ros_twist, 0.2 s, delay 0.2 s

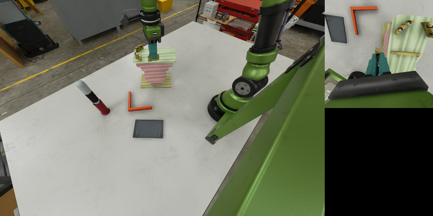R 377 162 998, 0 0 -100, 88 -47 0, 9. Camera 28 452 1291, 36 -36 -86, -71 -71 0

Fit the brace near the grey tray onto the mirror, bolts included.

twist: {linear: {x: 0.042, y: -0.160, z: 0.034}, angular: {x: 0.02, y: -0.01, z: -1.14}}
gripper: {position: 0.007}
